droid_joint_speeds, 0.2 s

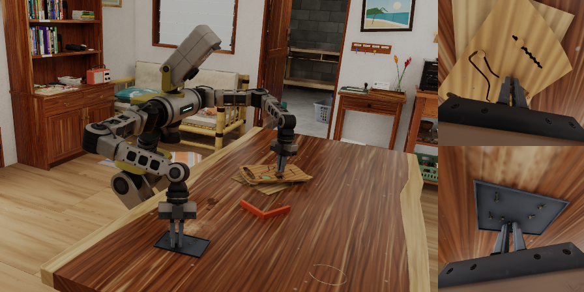R joints 69 89 -81 97 -111 71 -109, 390 -560 18, 18 -30 -94, 85 53 -1, 9. L joints 95 28 -102 80 -81 79 119, 514 123 51, -1 -6 -100, 93 -37 2, 6. Torso joints 284. Base. Camera 888 -1469 669, -37 88 -31, 91 41 6

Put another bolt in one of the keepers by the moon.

[0.00, 0.00, 0.00, 0.00, 0.00, 0.00, 0.00, 0.91, 0.00, 0.03, -0.01, 0.04, -0.01, -0.01, 0.01, 1.00, 0.000, 0.000, 0.000, 0.00]
